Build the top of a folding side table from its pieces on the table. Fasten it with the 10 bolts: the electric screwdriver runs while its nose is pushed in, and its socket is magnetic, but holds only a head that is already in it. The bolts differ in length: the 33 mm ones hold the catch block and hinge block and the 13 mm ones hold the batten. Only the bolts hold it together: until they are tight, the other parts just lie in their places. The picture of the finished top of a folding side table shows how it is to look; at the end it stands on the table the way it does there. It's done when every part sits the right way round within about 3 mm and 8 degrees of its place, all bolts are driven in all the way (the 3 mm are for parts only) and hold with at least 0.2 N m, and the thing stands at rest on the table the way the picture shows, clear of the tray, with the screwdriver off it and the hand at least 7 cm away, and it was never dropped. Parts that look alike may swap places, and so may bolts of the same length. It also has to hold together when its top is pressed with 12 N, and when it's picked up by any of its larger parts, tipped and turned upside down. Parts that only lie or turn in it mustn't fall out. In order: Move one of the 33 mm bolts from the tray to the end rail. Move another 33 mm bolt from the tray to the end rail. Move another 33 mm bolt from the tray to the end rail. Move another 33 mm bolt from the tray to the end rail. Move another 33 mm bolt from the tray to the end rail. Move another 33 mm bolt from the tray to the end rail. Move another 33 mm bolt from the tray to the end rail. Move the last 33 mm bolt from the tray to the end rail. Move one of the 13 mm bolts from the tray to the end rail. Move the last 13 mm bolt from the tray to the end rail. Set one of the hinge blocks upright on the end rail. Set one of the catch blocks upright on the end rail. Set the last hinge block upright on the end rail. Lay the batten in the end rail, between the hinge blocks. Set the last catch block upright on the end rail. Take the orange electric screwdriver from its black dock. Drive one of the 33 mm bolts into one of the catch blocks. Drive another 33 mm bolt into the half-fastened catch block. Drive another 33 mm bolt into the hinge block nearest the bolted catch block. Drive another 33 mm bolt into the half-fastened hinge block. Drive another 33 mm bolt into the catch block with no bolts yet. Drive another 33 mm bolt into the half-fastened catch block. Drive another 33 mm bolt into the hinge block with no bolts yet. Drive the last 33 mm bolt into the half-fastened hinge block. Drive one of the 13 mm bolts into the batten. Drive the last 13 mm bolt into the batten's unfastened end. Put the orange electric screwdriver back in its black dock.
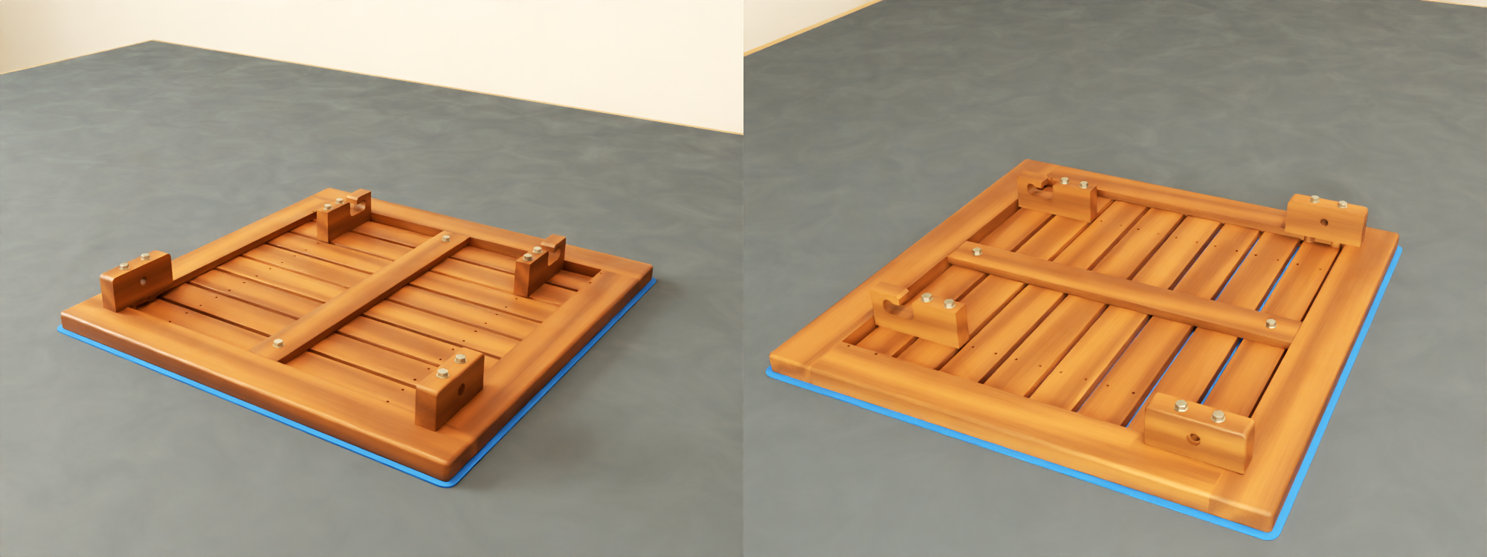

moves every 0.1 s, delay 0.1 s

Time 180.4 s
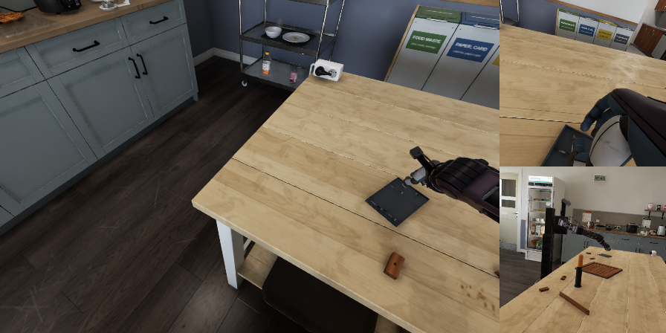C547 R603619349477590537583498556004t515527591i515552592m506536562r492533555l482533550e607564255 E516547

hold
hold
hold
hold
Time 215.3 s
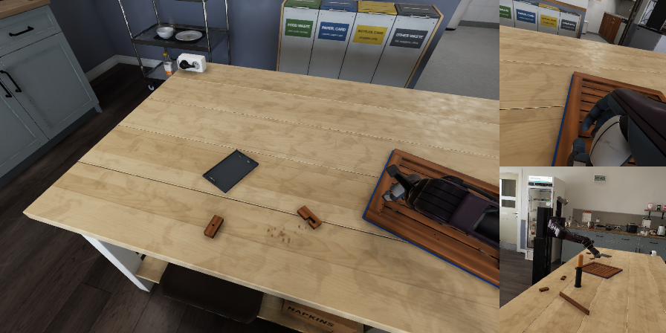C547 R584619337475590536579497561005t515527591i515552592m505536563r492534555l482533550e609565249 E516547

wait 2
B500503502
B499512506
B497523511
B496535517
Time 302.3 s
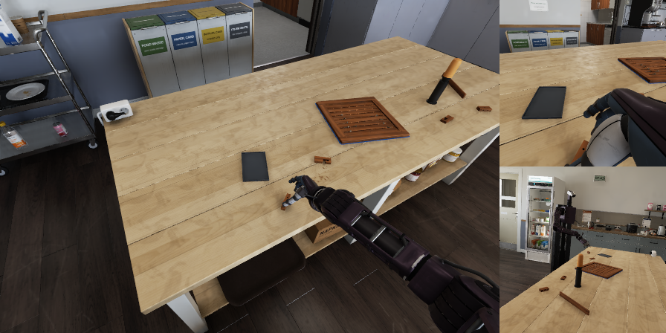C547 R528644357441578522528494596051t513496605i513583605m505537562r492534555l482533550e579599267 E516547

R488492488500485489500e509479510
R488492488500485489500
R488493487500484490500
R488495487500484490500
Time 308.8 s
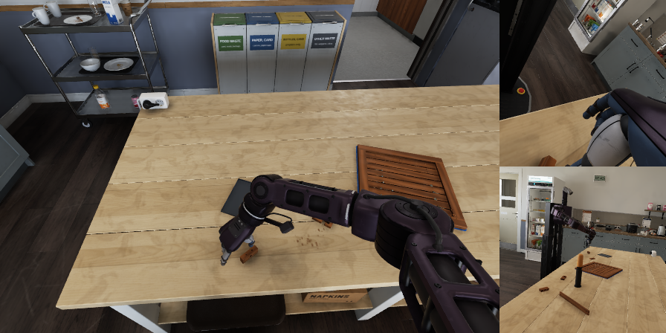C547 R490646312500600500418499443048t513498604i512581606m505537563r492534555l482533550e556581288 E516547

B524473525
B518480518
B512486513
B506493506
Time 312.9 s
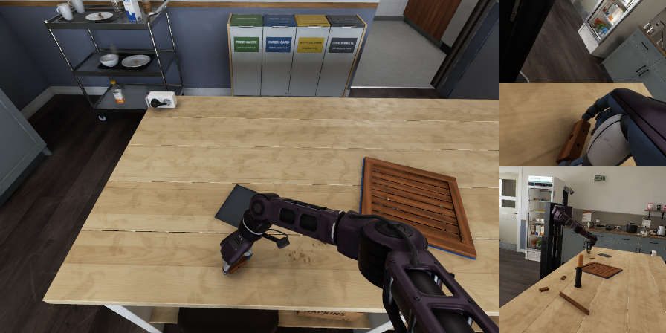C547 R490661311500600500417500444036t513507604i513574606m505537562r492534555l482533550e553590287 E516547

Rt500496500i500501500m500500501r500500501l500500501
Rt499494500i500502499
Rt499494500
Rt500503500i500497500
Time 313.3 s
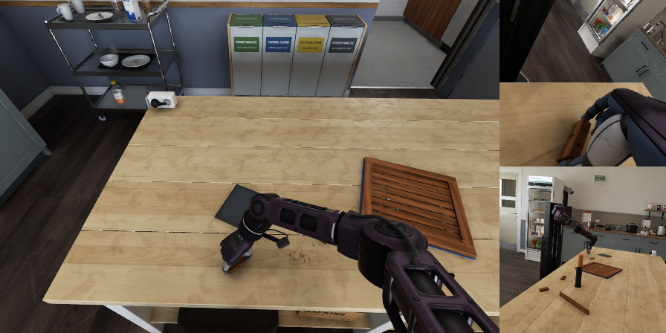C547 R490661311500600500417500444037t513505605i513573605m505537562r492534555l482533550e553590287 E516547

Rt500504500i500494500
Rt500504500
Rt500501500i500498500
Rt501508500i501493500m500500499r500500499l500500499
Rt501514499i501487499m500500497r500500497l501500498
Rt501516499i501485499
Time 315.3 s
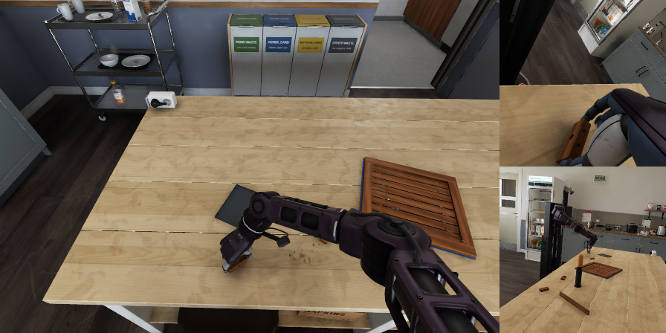C547 R490659311500600500417500444033t512508604i513570605m505538552r492535548l482535543e554589287 E516547

R500476500500501500500
R502471501500503500500
R511473504500508500500
R520479508499514500500
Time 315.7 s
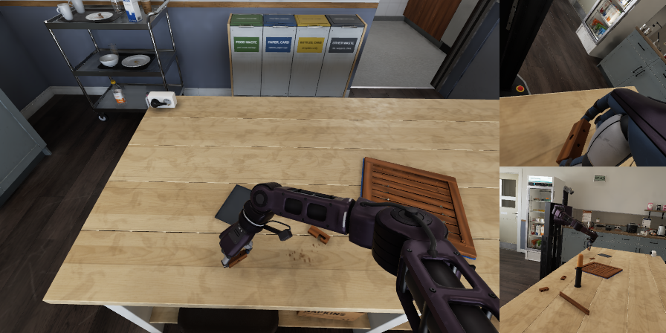C547 R491650311500600500416500445033t512508604i513570605m505538552r491536547l482535543e558583289 E516547

R525487509499517500500
R526494510500518500500e528490491
R527497510500519500500
R526497510500519500500
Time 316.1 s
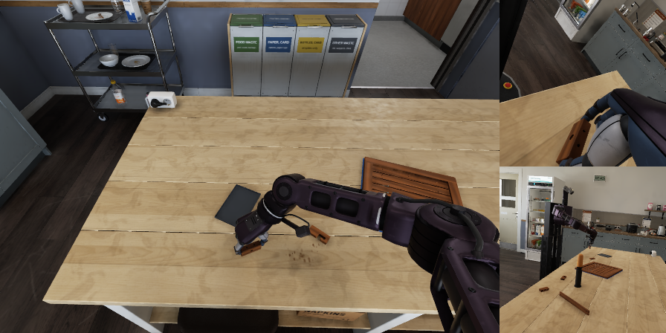C547 R501644315500600500406500466033t512508604i513570605m505538552r491536547l482535543e570578286 E516547

R526496510500519500500
R526496510500519500500
R526496510500518500500
R526497510500518500500
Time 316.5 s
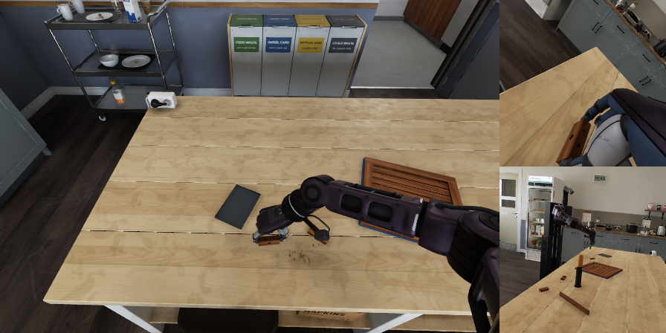C547 R512642319500600500400500495033t512508604i513570605m505538552r491536547l482535543e581576281 E516547

R526497511500519499500e518490489
R526497510500519499500
R526496511500519500500t502516498
R527496510500519500500
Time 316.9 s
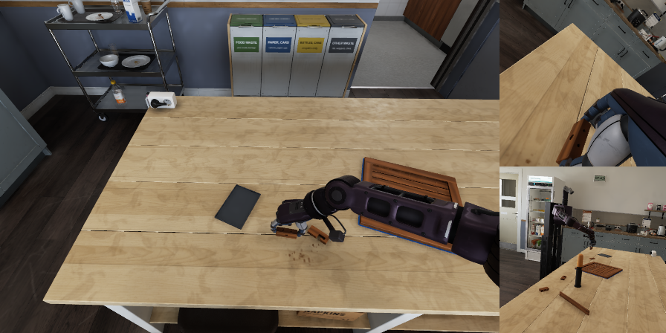C547 R524641324500600500402500522033t512508604i513570605m505538552r491536547l482535543e589573276 E516547

R527497510500518500500
R527498510500518500500
R526498511500519499500t500516498e510490492
R525498510500519499500
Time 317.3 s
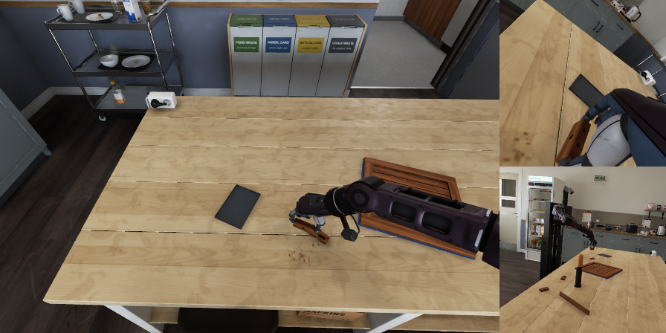C547 R536640329499600500412500548033t513508604i513570605m505538552r491536547l482535543e594570271 E516547

R525499510500519500500
R526500510500519500500
R527501510500519499500
R526501511500519499500
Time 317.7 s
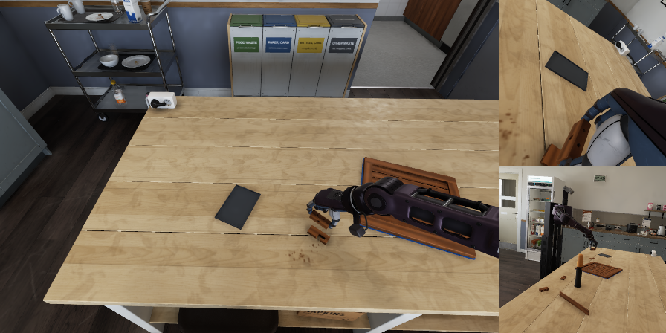C547 R549640334500600499432500573033t513508604i513570605m505538552r491536547l482535543e598567267 E516547

R526501510500519500500
R525502510500519500500
R526503510500519499500e503500497
R526503510500518499500
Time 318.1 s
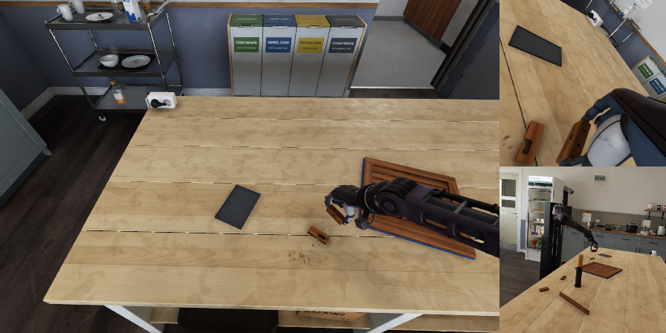C547 R559641338499600499452500588033t513508604i513570605m505538552r491536547l482535543e600567266 E516547

R527503510501519500500
R526503510501519500500
R526503510500519499500
R526502510500519499500
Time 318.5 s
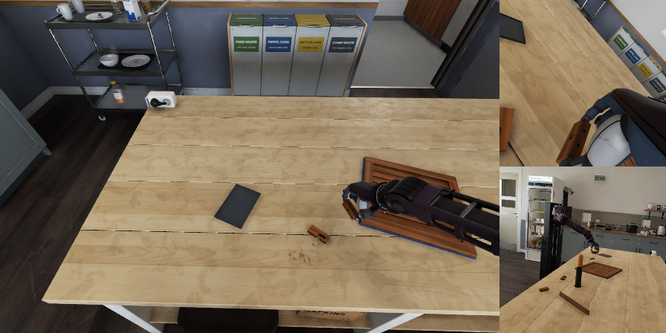C547 R571641342499600500478500598033t513508604i513570605m505538552r491536547l482535543e600568264 E516547

R525502510500519500500
R525502510500519500500
R526502510500518499500
R525503510500518499500
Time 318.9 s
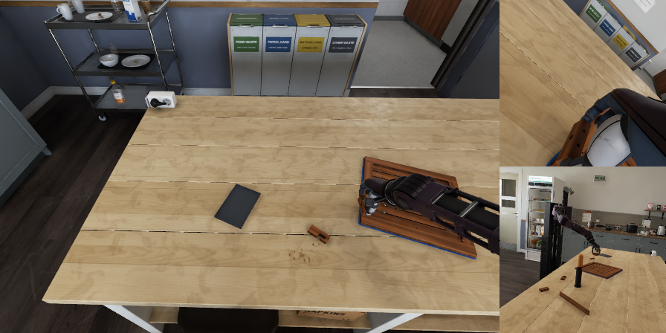C547 R582643346499600499506501600033t513508604i513570605m505538552r491536547l482535543e599570265 E516547

R522506509500516499500
R518510507501513499500e491506508
R512516505501509499500
R508520503500506499500
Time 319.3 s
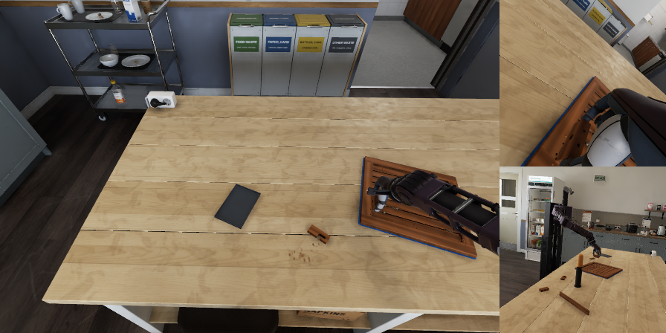C547 R592646350499600499529501596033t513508604i513570605m505538552r491536547l482535543e596573268 E516547

R503521501500503500500
R500517500
R499509499
R499502500
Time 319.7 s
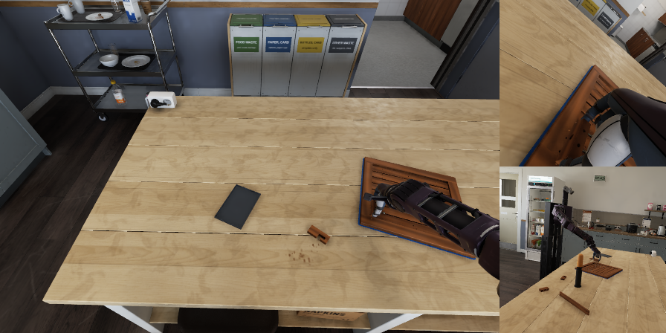C547 R595655351499600499535501594033t513508604i513570605m505538552r491536547l482535543e591579270 E516547

hold
hold
R499499499
R499499499500501500500
hold
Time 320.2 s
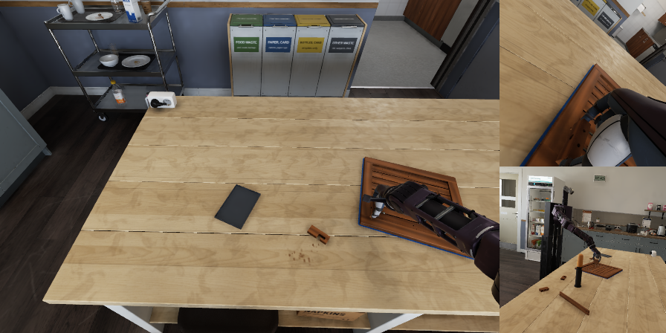C547 R595656351500600500535501594033t513508604i513570605m505538552r491536547l482535543e591579270 E516547

hold
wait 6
R499499499500499499500
R498501500501499498500
R497503501501499498500
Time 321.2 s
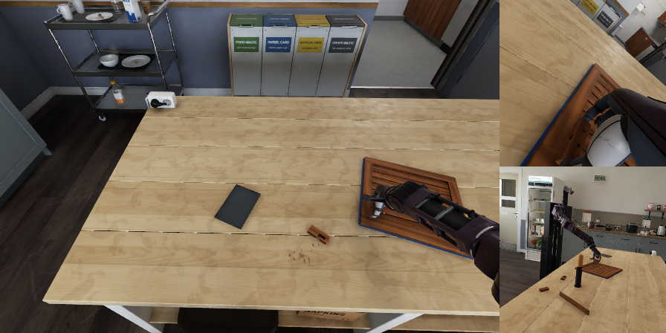C547 R595656351500600500535501594033t513508604i513570605m505538552r491536547l482535543e591579270 E516547

R497504500
R498503500
R499502500
R499502499
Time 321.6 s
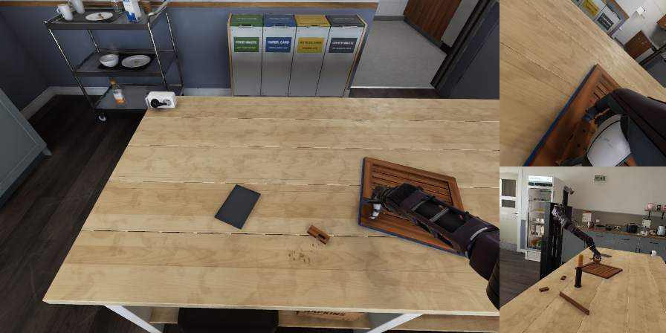C547 R594657352501600500534499594033t513508604i513570605m505538552r491536547l482535543e590581271 E516547

R499502499
hold
R499501499
hold
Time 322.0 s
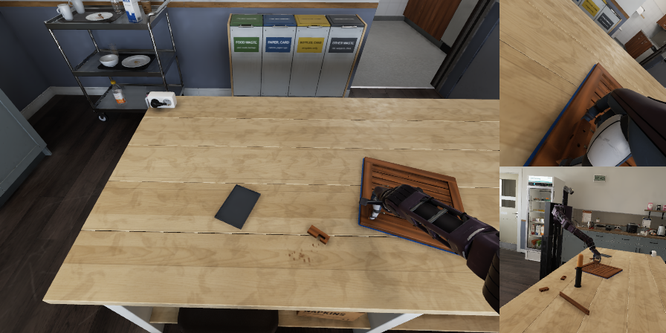C547 R595658352502600500534499594033t513508604i512570605m505538552r491536547l482535543e589581271 E516547

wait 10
Rt500515499
Rt500509500i501491500
Rt500501500i500499500
Rt500498500i500502500
Rt500496500i500504500
Rt500496500i500504500
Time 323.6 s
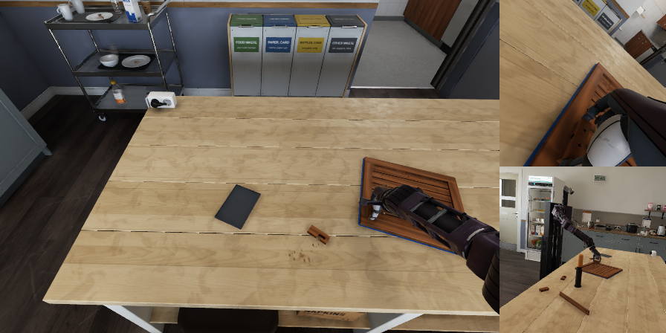C547 R595658352502600500534499594036t512507604i512572605m505538552r491536547l482535543e589581271 E516547

hold
Ri500501500m500499504r500499504l501498502
Rm500500505r500499503l501498503
Rt500492500i500507500m500500505r500499505l500499505
R499498500t500493500m500500505
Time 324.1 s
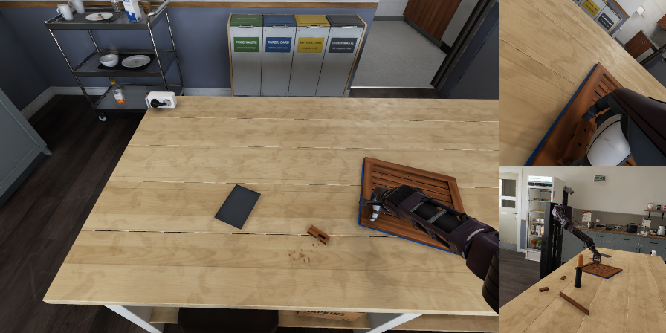C547 R595659352501600500534499594040t512503604i512576605m505537556r491535550l482533545e589581271 E516547

Rm500500504r500500503l500500503
Rm500499504
Rr500500502
Rm500500501l500500501
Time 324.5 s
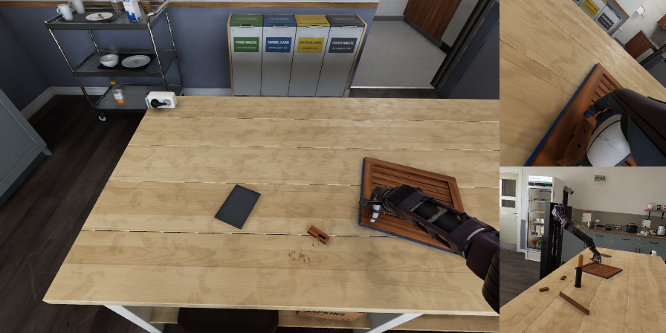C547 R595658352502600500534499594050t512496604i512583605m505536562r491535554l482533549e589581271 E516547

hold
Rr500499501
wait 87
R499493499
R499487499
R499483499
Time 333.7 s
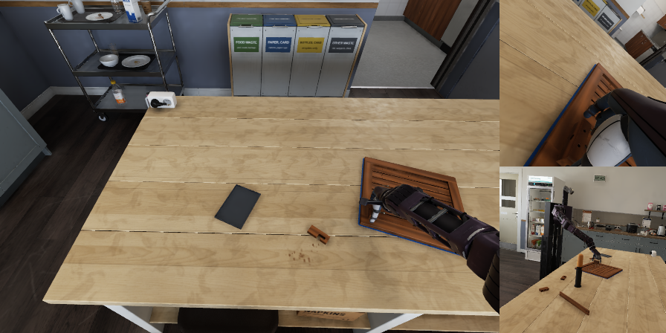C547 R594657352501600500534499594051t512496604i512583605m505537562r491534556l482533550e590581271 E516547

R499482499
R495479497500498498500
R491478495501495496500e512485494
R484484492502491494500
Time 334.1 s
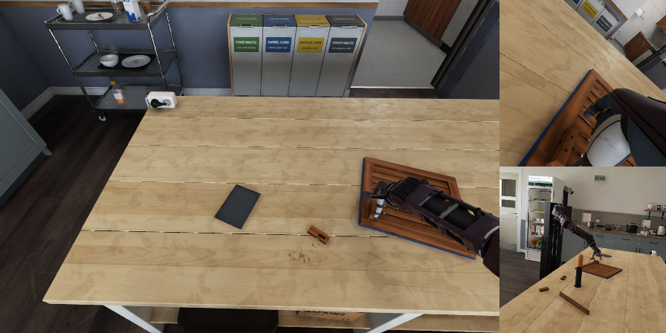C547 R594650351503600501533499594051t512496604i512583605m505537562r491534556l482533550e594577269 E516547

R478490489502487492500
R474494486502486490500
R473495486503485490500
R474495485503485490500
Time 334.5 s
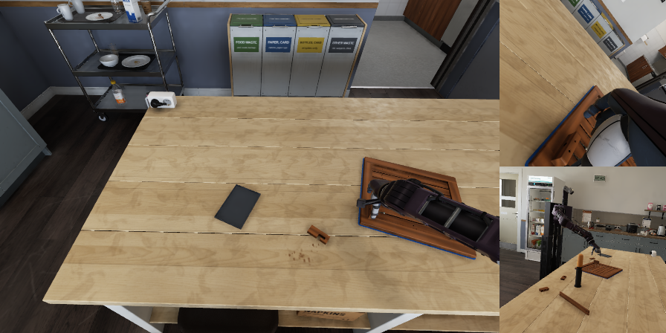C547 R586645347514599505516493598051t512496604i512583605m505537562r491534556l482533550e598573265 E516547

R474495485502485490500
R474496485502485490500
R474497486502485490500
R474498486503485490500e501500498
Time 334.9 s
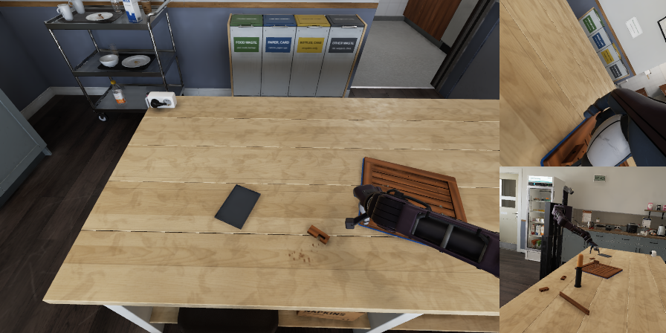C547 R576643342527595514493488599051t512496604i512583605m505537562r491534556l482533550e600574262 E516547

R474499485503485490500t500499500
R474500486503486490500
R474501485502485490500i500501500
R474502486502485490500
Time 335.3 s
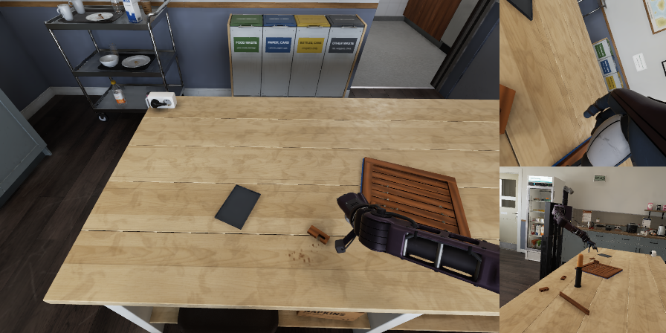C547 R565642336537590525469487594051t512496604i512583605m505537562r491534556l482533550e600575261 E516547

R474504486502485490500
R474506486503486490500
R474506485503485490500t500499500e495505505
R474505485503485490500
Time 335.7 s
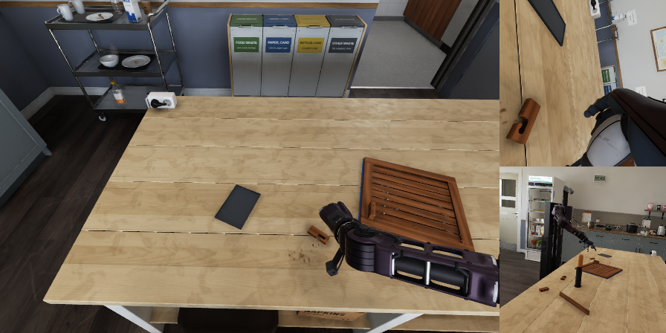C547 R555644331543583537448490585052t512495604i512584605m505537562r491534556l482533550e598578262 E516547

R475505486502485490500i500501500
R479507488502487491500
R482509491502488492500
R489514496502491494500
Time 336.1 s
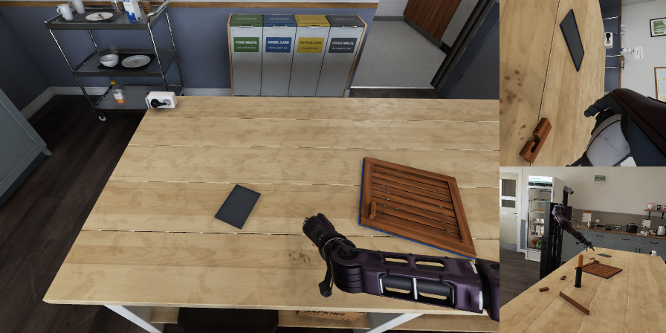C547 R545646325545575549430496571054t512494604i512585605m505537562r491534556l482533550e596580265 E516547

R496519502501494496500
R501520505500497497500
R503516507500498499500e495505503
R502509505
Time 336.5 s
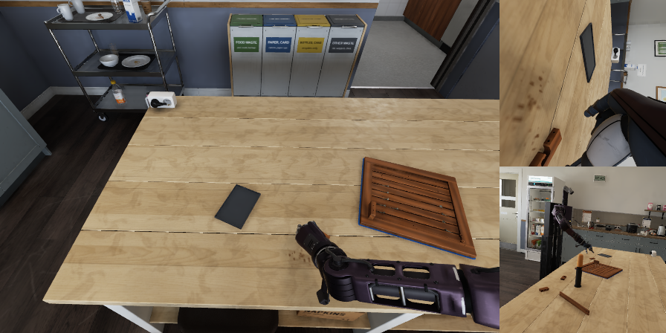C547 R543653326545570555423500564054t512494604i512585605m505537562r491534556l482533550e593584265 E516547

R501503502500500500500
hold
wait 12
R500501500
R505506503
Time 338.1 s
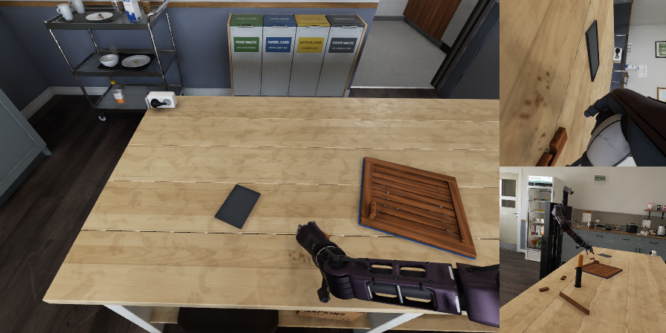C547 R543655327545570555422500563054t512494604i512585605m505537562r491534556l482533550e592584266 E516547

R509512507500501500500
R510514508
R508513508
R505511506
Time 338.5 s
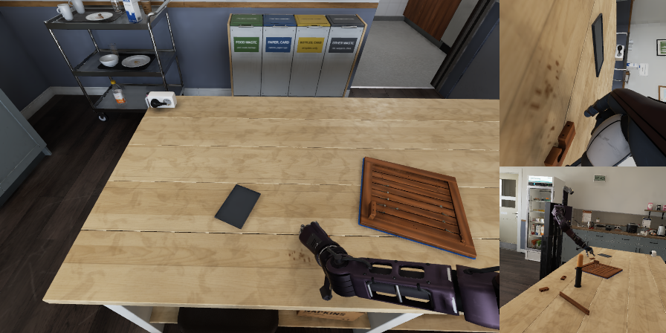C547 R547659329545570555423500564054t512494604i512585605m505537562r491534556l482533550e592586265 E516547

R502508504
R501506503
R501504502
R501502501
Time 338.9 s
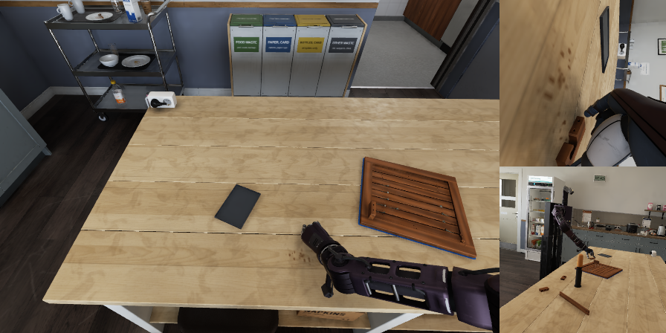C547 R549663332545571555423500564054t512494604i512585605m505537562r491534556l482533550e590588265 E516547

hold
hold
Rt500505500i500496500
hold
R499500500t500505500i500496500
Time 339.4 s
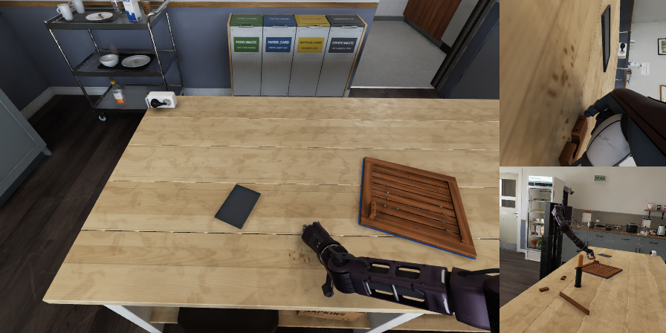C547 R549664332545570555423500564052t512496605i512583606m505537562r491534556l482533550e590589265 E516547

Rt500501500i500499500
Rt500506501i500494501m500500499r500500499
Rt501512501i501488501m500500497r500500497l500500498
Rt501516500i501485500l501500498
Ri501488500m500500497r500500497
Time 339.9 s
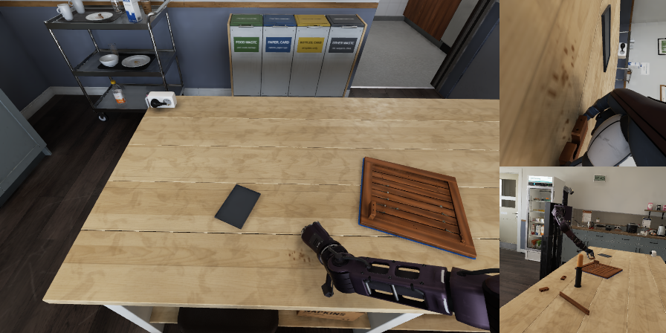C547 R549664332545570555423500564040t512504605i512575606m505537561r491534554l482533549e590589265 E516547

Ri501488500m500500497l501501498
Rt501511500i501490500r500500498
Rm500500497r500500498l500500498
Rt501513500i501488500r500500498l500500498
Rt501514499i500487499m500500498r500500498
